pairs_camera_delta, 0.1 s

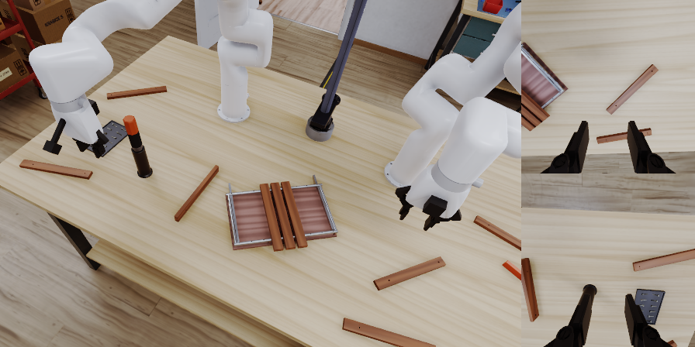R -457 -74 912, -7 62 78, -92 -34 19, 44. L 371 101 802, -7 62 78, 89 40 -24, 50. Camera 887, 8 -62 -78

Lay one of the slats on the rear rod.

R: position x=-41 y=-3 z=+19 rotation rx=-1.4 ry=+10.2 rz=+13.6 | L: position x=+14 y=+13 z=+10 rotation rx=+1.0 ry=-10.8 rz=-13.6 grip=-2
